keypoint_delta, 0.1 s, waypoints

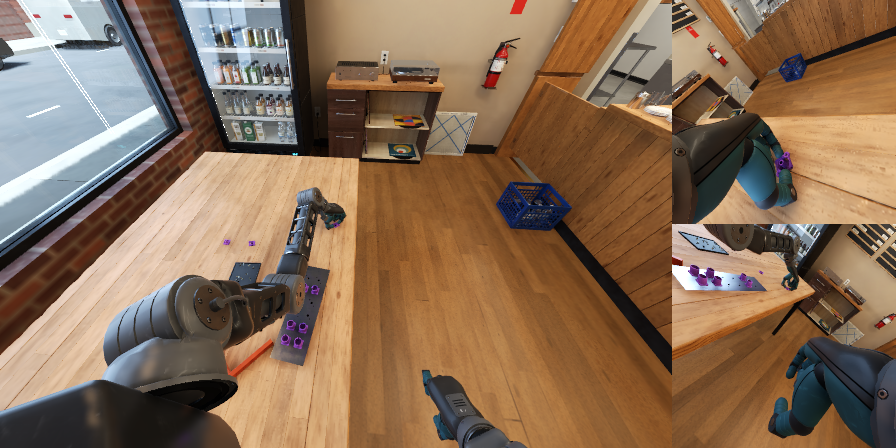R 208 629 70, 4 100 0, -10 0 99, 19, tips 17 23 106, 17 71 107, 6 43 74, -10 40 66. L -3 715 698, 0 100 0, -77 0 -63, 9, tips 17 -29 107, 18 -64 108, 6 -43 74, -10 -40 66. Base. Head 70 45. Camera 712, 0 71 70, 100 0 0

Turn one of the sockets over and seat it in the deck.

R500500501500499504500499495t500500500i500500500m500500500r500500500 L500500500504500502497500496t500500498i501503497m500500497r500500497 B500500500 E500500
